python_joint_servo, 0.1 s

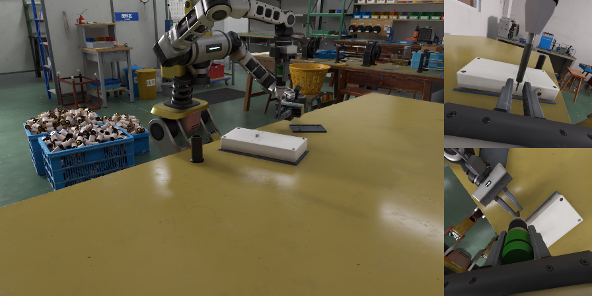R joints 126 10 -113 89 -54 78 7, 421 1 251, 0 0 -100, 87 -49 0, 36. L joints 31 37 -51 91 -46 50 -90, 420 9 95, 0 -100 -7, -100 0 0, 18. Torso joints 350. Base. Camera 976 -1280 490, -51 78 -36, 84 54 0
right.servo_j([2.194, 0.172, -1.979, 1.545, -0.935, 1.353, 0.122])
right.gripper.move(0.036)
left.servo_j([0.547, 0.641, -0.886, 1.593, -0.806, 0.881, -1.578])
left.gripper.move(0.018)
torso.move(0.350)
base.move(0.000, 0.000, 0.000)

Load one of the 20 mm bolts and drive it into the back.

right.servo_j([2.206, 0.172, -1.968, 1.533, -0.925, 1.373, 0.116])
right.gripper.move(0.027)
left.servo_j([0.537, 0.660, -0.871, 1.594, -0.794, 0.900, -1.587])
